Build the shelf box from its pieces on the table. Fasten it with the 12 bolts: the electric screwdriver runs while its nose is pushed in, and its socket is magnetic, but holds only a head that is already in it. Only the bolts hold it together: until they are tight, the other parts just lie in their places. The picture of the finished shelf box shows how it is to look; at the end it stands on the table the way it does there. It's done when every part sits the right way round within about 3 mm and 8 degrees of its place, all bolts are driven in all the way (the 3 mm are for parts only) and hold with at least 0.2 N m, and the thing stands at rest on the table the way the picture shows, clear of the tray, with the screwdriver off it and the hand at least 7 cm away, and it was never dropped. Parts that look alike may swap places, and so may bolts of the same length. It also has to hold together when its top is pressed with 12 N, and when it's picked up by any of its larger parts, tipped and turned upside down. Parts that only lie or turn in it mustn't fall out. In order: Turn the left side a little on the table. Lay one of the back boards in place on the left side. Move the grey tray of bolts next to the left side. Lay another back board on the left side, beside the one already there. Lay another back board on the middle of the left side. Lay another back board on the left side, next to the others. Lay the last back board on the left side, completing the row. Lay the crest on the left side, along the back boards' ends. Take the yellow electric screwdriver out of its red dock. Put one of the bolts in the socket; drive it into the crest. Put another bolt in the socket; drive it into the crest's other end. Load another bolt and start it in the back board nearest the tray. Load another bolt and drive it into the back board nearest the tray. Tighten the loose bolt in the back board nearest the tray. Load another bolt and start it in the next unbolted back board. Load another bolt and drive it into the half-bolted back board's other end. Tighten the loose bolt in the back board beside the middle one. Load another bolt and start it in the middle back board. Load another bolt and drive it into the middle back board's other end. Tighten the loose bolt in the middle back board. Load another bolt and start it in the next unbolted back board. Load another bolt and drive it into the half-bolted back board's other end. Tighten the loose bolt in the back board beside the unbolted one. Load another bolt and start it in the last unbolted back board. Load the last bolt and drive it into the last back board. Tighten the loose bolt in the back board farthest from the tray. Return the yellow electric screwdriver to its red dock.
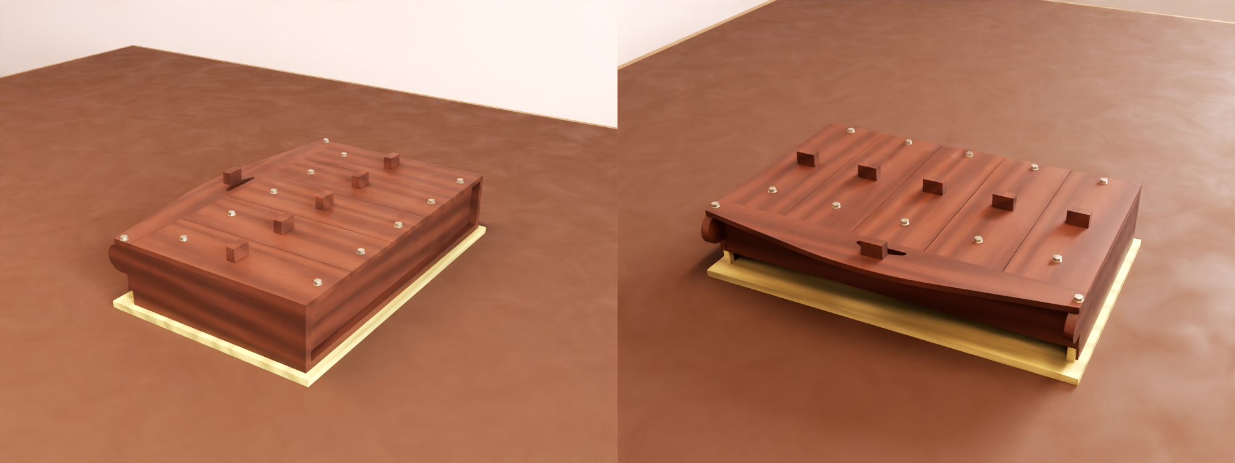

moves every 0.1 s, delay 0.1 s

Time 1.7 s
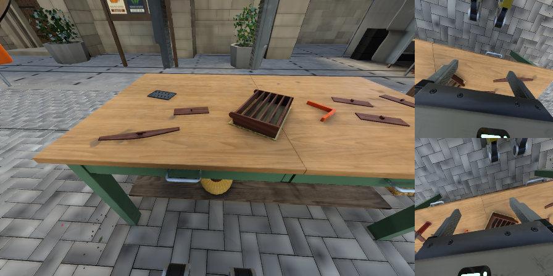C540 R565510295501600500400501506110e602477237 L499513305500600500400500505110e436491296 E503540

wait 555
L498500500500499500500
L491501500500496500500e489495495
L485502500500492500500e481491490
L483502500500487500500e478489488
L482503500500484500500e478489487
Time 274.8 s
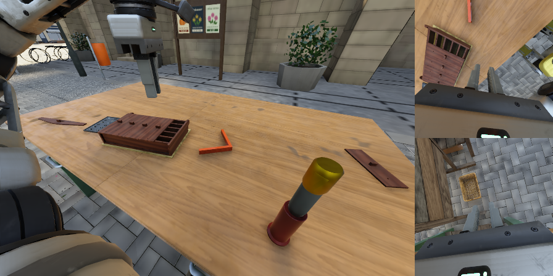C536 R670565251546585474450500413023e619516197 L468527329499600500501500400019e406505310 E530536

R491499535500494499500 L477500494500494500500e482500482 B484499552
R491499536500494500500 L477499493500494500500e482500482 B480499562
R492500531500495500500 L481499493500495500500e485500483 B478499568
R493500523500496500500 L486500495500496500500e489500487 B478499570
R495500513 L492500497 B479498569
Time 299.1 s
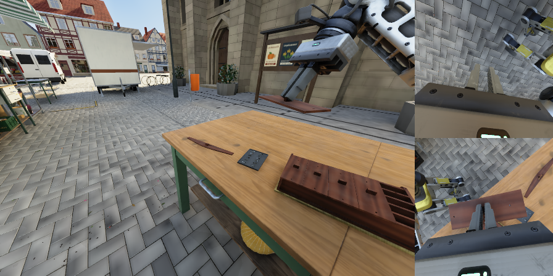C526 R548517338449585491483500599007e601518299 L407530279500600500571500429019e381502212 E478526

R505500498500501500500 L502500503 B530498418
R504500499 L502500503500501500500 B530497416
R503500498500501500500 L502500503 B529497416
R502500499 B529498417
R500499500 L500500499 B529498419
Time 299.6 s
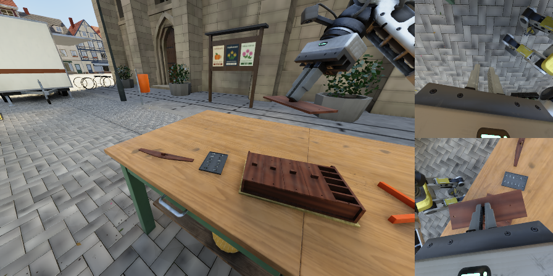C526 R550517336448585492485500599007e602519298 L409530280500600500569500428019e382501214 E478526

R498499501 L498500498 B529498420
R498500501500499500500 L499500498 B528498422
R497501501 L499500497500499500500 B527498425
R495500502500499500500 L498500496500498500500 B525498430
R493500503500498500500 L497500495 B523499434
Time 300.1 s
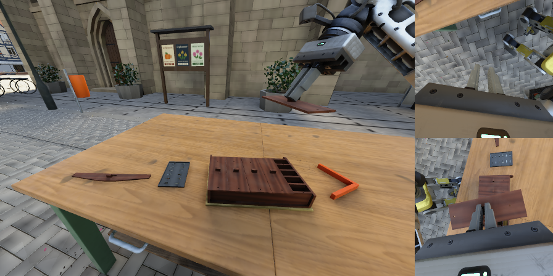C526 R549516337448585492484500599007e602519298 L408530279500600500570500428019e381502214 E478526

R492500503500498500500e495494502 L496500494500498500500 B522499439
R492500502500498500500 L496500493500498500500 B520499444
R492499503500498500500 L496499493500498500500 B518499450
R490499504500497500500 L496499492500498500500 B516499456
R489500504500497500500 L495500491500497500500 B514500463
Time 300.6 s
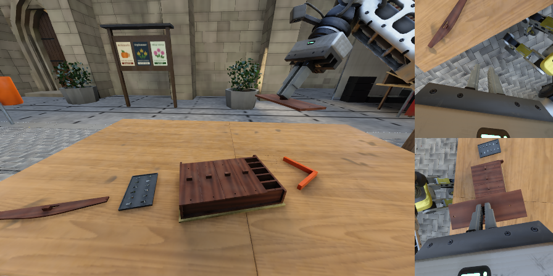C526 R544516339449585489480500598007e600515299 L406529276500600500572500431019e380503213 E478526

R488500504500497500500 L494501490500497500500 B511500470
R487500503500497500500 L494500489500497500500 B508500477
R487499504500497500500 L495500489500497500500 B505500484
R487500504500497500500 L495500489500497500500 B503500491
R486500504500497500500 L494500488500497500500
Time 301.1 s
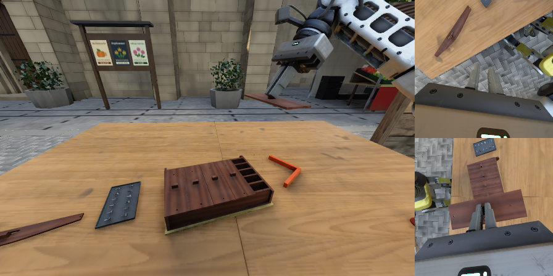C526 R538516341449585486474500597007e597513301 L403529270500600500576500435019e378505211 E478526

R487500504500497500500 L495500490500497500500
R491500502 L496500493500498500500
R495500501 L498500496500498500500
L499500498
L500500500500500500500
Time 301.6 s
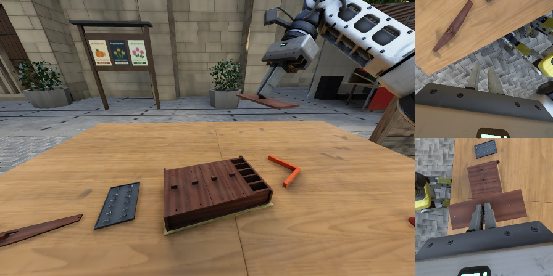C526 R533516343450585484471500596007e593512304 L401529267500600500579500439019e377508207 E478526

L500500500
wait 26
R500501500
R502508500
R505518501
R509529503
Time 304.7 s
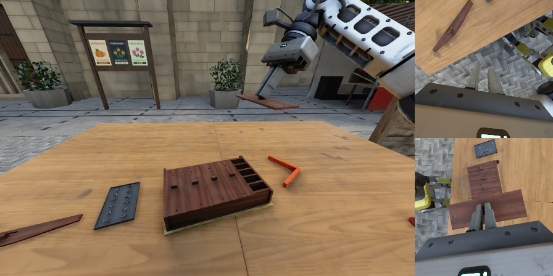C526 R533517343450585485471500596007e594512304 L401530266500600500579500438019e377508207 E478526

R511536504500501500500
R512541504
R513544504
R513545504
R513545503500501500500
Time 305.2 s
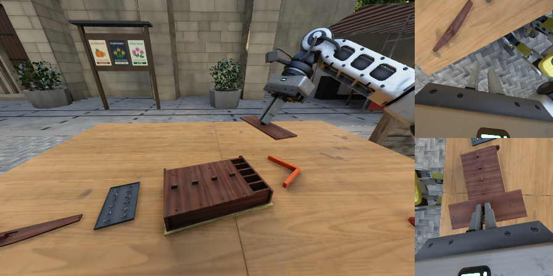C526 R539537344450585485472500596007e602523300 L401529266500600500579500438019e377508207 E478526

R511545502
R508545502500501500500
R506542502
R506537502
R504528502
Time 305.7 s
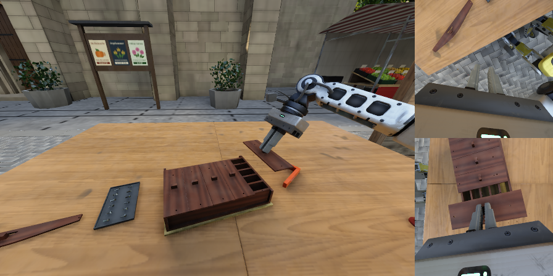C526 R544561346450585485473501596007e608532295 L401529266500600500579500438019e377508207 E478526

R502519502
R501510501
hold
hold
hold
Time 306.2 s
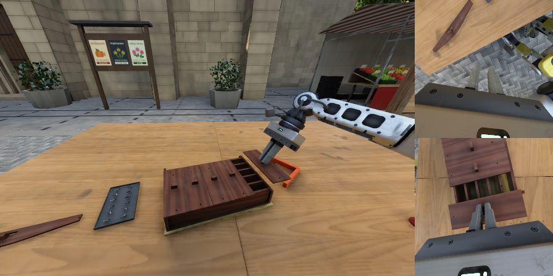C526 R545571346450585485473501596007e609534293 L401529266500600500579500438019e377508207 E478526

R500500500500501500500
hold
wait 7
R496500498e500496500
R487501495
R480502493
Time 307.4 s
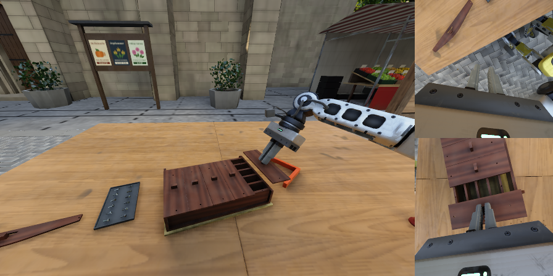C526 R545571346450585486474501597007e609534293 L401530266500600500579500438019e377508207 E478526

R478503493
R479504494
R482507494
R488509496
R495509498
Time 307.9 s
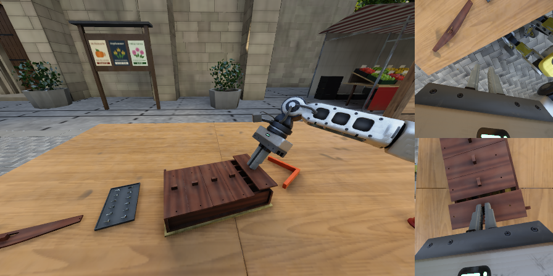C526 R534574343450585486474501597007e608534296 L401531266500600500579500438019e377508207 E478526

R499507500
R500505499
R499503499
hold
R499501500
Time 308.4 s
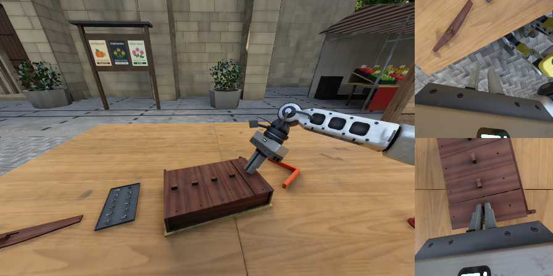C526 R532578342450585486474500597007e607535296 L401531266500600500579500438019e377508207 E478526

R499502500
R499502500
hold
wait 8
R500501500500500500514
R500501500500500500512
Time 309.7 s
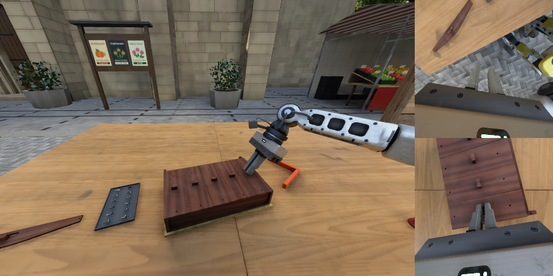C526 R532578342449585486474500597007e607535296 L401531266500600500579500438019e377508207 E478526

hold
hold
hold
hold
hold
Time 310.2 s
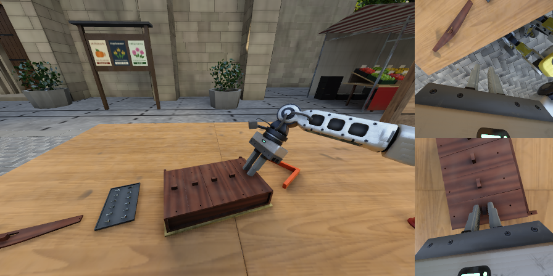C526 R532578342449585486474500597019e607535296 L401531266500600500579500438019e377508207 E478526

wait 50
E507503
E529512
E560524
E586535
E596539
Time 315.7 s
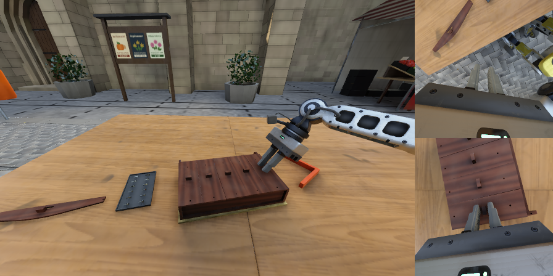C530 R549577336448585494489500599019e616533279 L408529281500600500569500427019e375507226 E487530

E584535
E555523
hold
hold
hold
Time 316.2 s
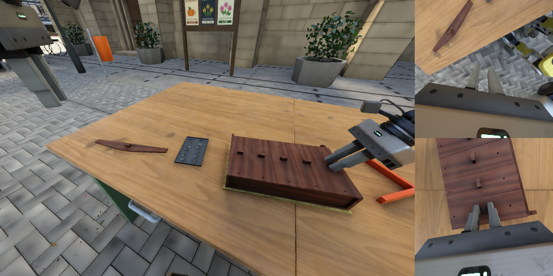C538 R583574313449585512523500597019e627530237 L431526309500600500540500408019e382504269 E507538

hold
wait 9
R500494499 L499504504500498500500
R500484499500500499500 L497510511500496500500
R499474497498502496500 L496516519500492500500
R499467494494506492500 L496521525500488500514
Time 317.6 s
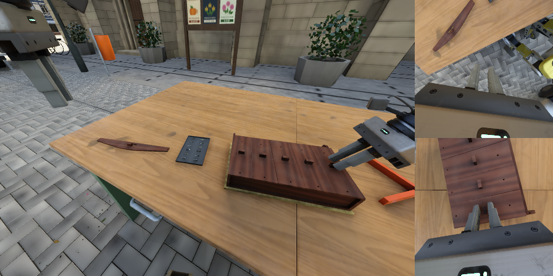C538 R583570312449585512524500597019e627530236 L431528312500600500542500409019e382505270 E507538

R499464489493508489500 L495525528500485500500
R498463484492509487500 L494527529500483500500
R498463481492510487500 L494528529501482500500
R498463480493511487500 L494529530501482500500
R498464479494510487500 L494530529500483500500e505503510
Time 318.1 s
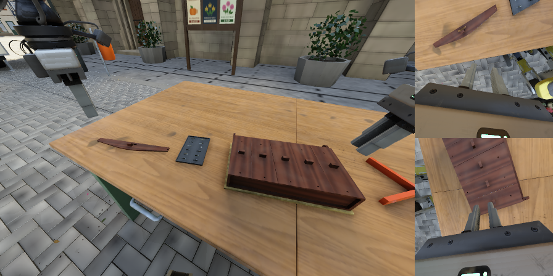C538 R582551305469595507539506592019e626523239 L429541327500600500566500425033e384508275 E507538

R499465479494510486500 L493531528500483500500
R499468480495510487500e493478507 L493530526501483500500
R499472483496509489500 L495528523501485500500
R500475485497507491500e493474498 L497527521501486500500
R500480487498505494500e493473491 L496529522500484500500
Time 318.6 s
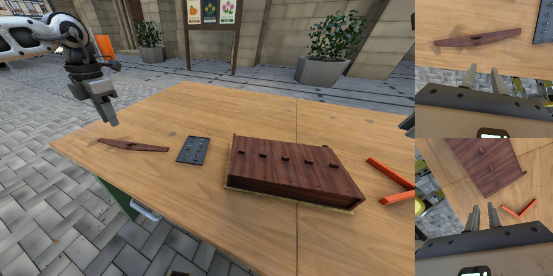C538 R582533295493600502557502582019e623513243 L425558341500600500586500449033e387510281 E507538

R499485489499503496500e494479490 L494532522500483500500
R500493495499501498500 L496534519501484501500
R500498499 L498532514501486501500
L499525508500491500500
L499518503500496500500
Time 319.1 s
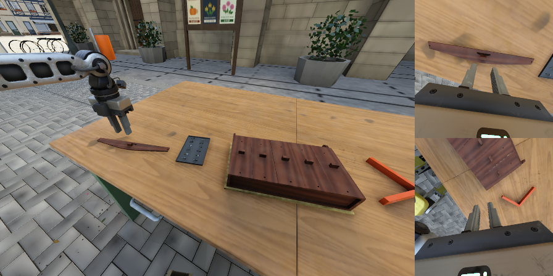C538 R581526290500600500561500579019e620504240 L423575352499600500597501476033e391515288 E507538

L499509501501498500500
hold
hold
hold
hold
hold
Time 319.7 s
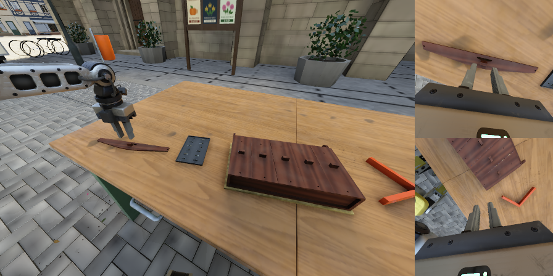C538 R581526290500600500561500579019e620504240 L423580353499600500598501480033e391517289 E507538

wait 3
L500501500
L500507500
L500513500
L500517500
L500517500
L500514500
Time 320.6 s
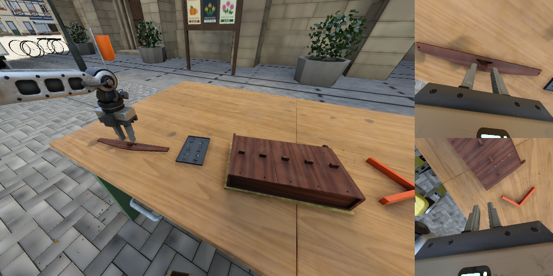C538 R581526290500600500561500579019e620504240 L423584353499600500598501480033e391518289 E507538

L500511500e501500501
hold
L501502500
hold
L500500500500500500467
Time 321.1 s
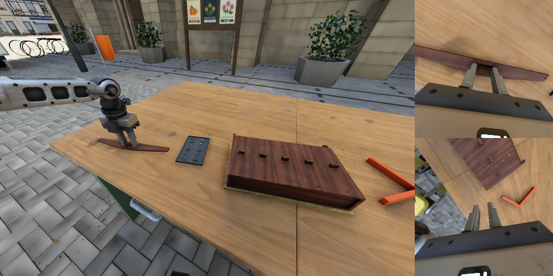C538 R581526290500600500561500579019e620505240 L423589353499600500598501480033e391519290 E507538

hold
hold
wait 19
L500496500500501500500
L501487500500502500500
L502482500500505500500
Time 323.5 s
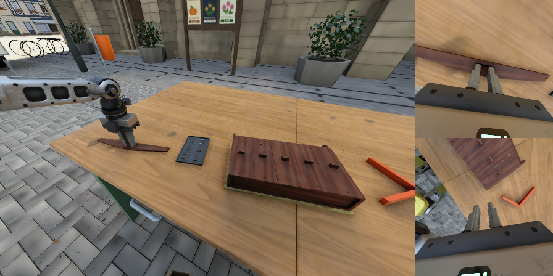C538 R581526290500600500561500579019e620505240 L423589353499600500598501480017e391519290 E507538

L503484500500511500500
L505488500500515500500
L507489500500517500500
L509489499499518500500
L509489499500518500500
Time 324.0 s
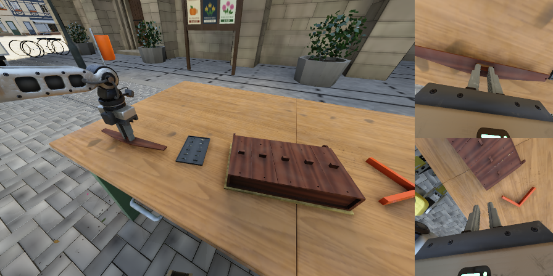C538 R581526290500600500561500579019e620505240 L425581353499600500591501459017e392517290 E507538

L509491500500518500500
L509492499500518500500
L510492499500517500500
L511492499500517500500
L511492500500518500500
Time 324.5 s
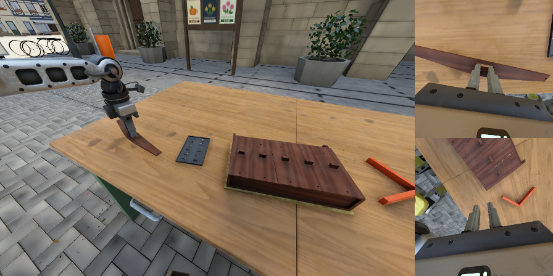C538 R581526290500600500561500579019e620505240 L430576352499600500572501431017e393515291 E507538

L510493500500518500500e505494503
L510493499500518500500
L511492499500518500500
L511492500500517500500
L511493500500517500500
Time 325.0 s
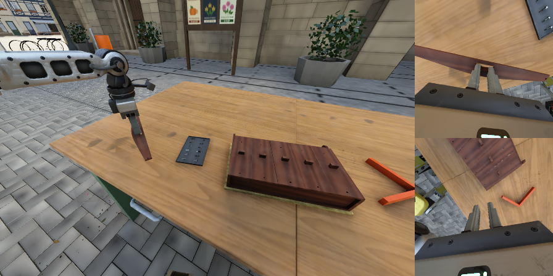C538 R581527290500600500561500579019e620505240 L436572352500600500545501411017e396513292 E507538

L511493500499518499500
L512493500499518499500
L511494500500517500500
L511494499501517500500
L512494499500518500500
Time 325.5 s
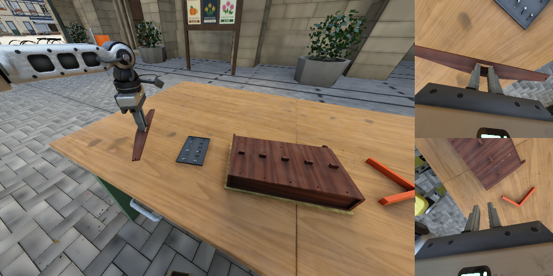C538 R581527290500600500561500579019e620505240 L442568352500600500513500401017e399513295 E507538

L512494499500518500500
L512495500500518500500
L512495500500518500500
L512494500500517500500e508495503
L512494499500517500500
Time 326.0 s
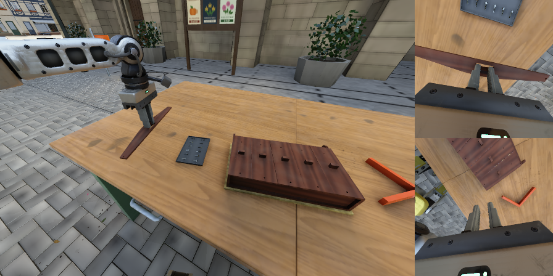C538 R581527290500600500561500579019e620505240 L449565352500600500479500402017e402512297 E507538

L512494499500518500500
L511495500500518500500
L511496500500518500500
L512496500500518500500
L512497500500517500500
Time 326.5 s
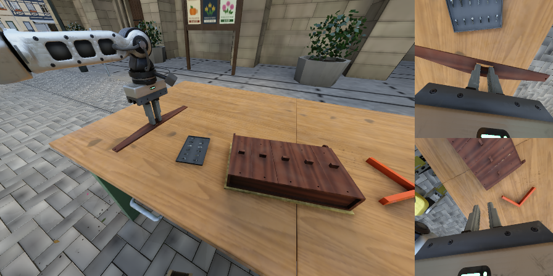C538 R581526290500600500561500579019e620504240 L455562351500600500448500415017e406510299 E507538

L513497499500517500500
L513498499500518500500
L513499499500518500500
L512500500500517500500
L511502500500516499500
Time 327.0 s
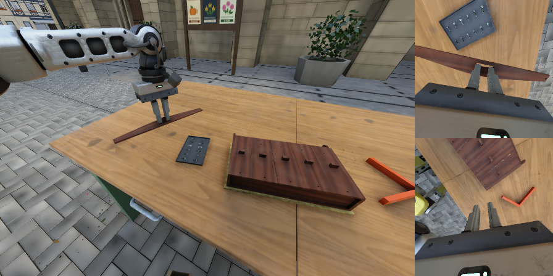C538 R581526290500600500561500579019e620504240 L462561351500600500422500437017e410510301 E507538

L509504500500513499500
L506507500500509500500
L504507500500505500500e503499501
hold
hold
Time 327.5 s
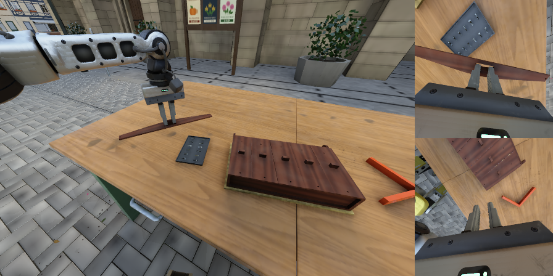C538 R581526290500600500561500579019e620504240 L466563351501600499411500455017e413511303 E507538

hold
hold
hold
R501500499500501500500 L502500500 B501500493
R505500494500502500500e502498491 L509500502500502500500 B502500477
R512500486500504500500e504498480 L521500504500505501500 B504500460
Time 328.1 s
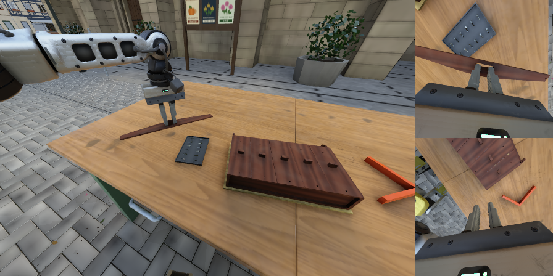C538 R582526290501600500562500579019e620505241 L467563351501600499411501455017e413511302 E507538

R516500481500506500500e504500473 L530500505500506501500 B506500446
R515500481500506500500e503501474 L529500505501506500500 B507500439
R510500486500505500500e502500480 L521500504501505500500 B507499438
R504500492 L510499501 B506499445
R499500501499500500500 L498500499500499500500 B504500456
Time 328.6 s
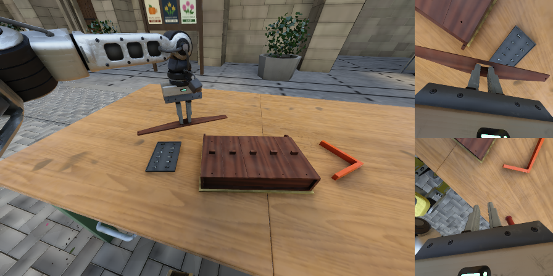C538 R588527282500600500569500573019e622505230 L480563353500600500407500464017e422511305 E507538

R492499510499497500500e498499514 L484500498500496499500 B502500473
R486499517500494500500e497498523 L473500497500495499500 B501500488
R487500518500494500500e496498522 L473500496500495500500 B499500488
R494500509 L487500497 B498500475
R505500494500502500500 L509499500500501500500 B497500458
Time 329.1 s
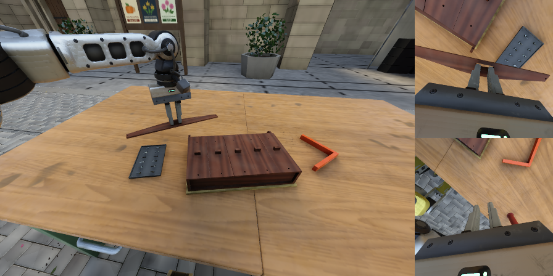C538 R584526288500600499563500577019e621503236 L471563352501600500409501458017e416510303 E507538

R513500485500505500500e504503482 L524499504500505500500 B496500444
R514501482500506500500e503500475 L527500504500506501500 B495500436
R510500484501505500500e502500478 L523499502500505500500 B494501432
R506500490 L514500502 B494501433
B495500439
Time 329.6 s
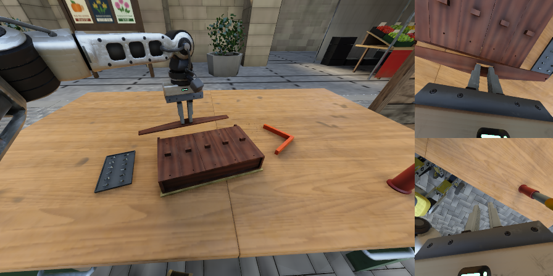C538 R588526281500600500569500572019e622505231 L481563353500600499406500465017e423511306 E507538

R498500504499499500500 L495500500501499500500 B496500450
R493500511499497500500e498496512 L486500498500497500500 B497500463
R488499515500495500500e497498521 L476500497500495500500 B499500479
R485500519500494500500e496497524 L471500496500494500500
R485500519500494500500e495495522 L472500495500494500500
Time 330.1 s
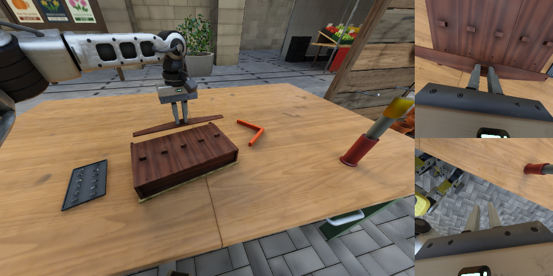C538 R585526285500600500565500576019e621504231 L474563353500600500408500460017e421511306 E507538

R488500514500496499500 L478500496500496499500
R494500507500498500500e498501510 L488500497500498500500
hold
R500500501
hold
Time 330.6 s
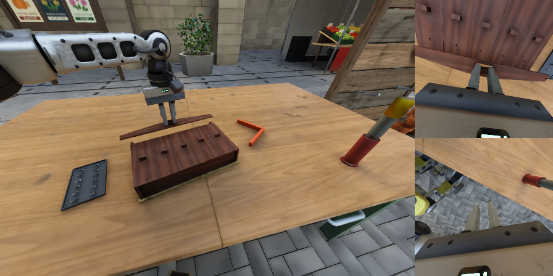C538 R581526290500600499561500579019e620503239 L467563351500600500411500455017e413511303 E507538

Re501504504 L499500500
hold
hold
hold
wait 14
L500499504
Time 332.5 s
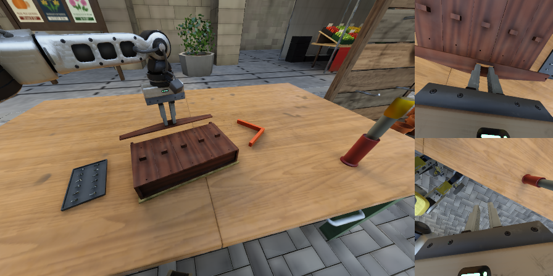C538 R581526290500600499561500579019e620504240 L467563351500600500411500455017e413511303 E507538

L500499510
L499502516
L499508521
L499511519
L499511513
